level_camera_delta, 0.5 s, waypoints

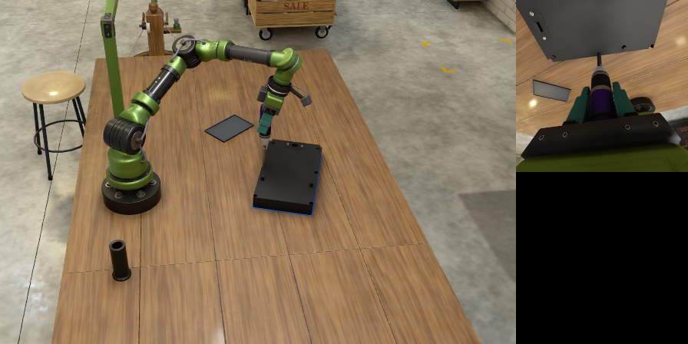R 44 954 1470, -28 96 2, -12 -1 -99, 39. Camera 1902, 2 61 79, 100 -3 0

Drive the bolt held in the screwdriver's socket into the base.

R501507500501500499461
